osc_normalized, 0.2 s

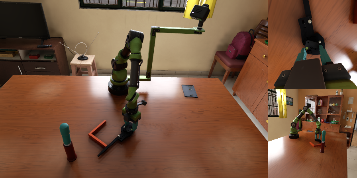R 396 74 38, -1 0 -100, -68 -74 0, 47. Camera 1037 26 797, -79 7 -61, 4 100 5

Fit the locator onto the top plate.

[-0.002, -0.002, -0.011, 0.000, 0.000, 0.000, 0.22]
